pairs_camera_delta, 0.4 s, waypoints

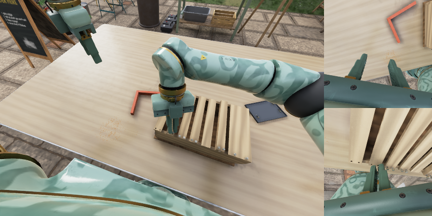R 34 67 381, 5 83 55, 98 -14 11, 6. L -215 -166 365, 0 55 83, 67 62 -41, 49. Base. Head 18 57. Camera 461, 0 -55 -84

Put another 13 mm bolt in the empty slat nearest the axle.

R: position x=+0 y=+0 z=+2 rotation rx=+0.1 ry=+0.0 rz=+0.0 grip=-1 | L: position x=+0 y=+0 z=+0 | base forward=+0 left=+0 turn_left=+0.0
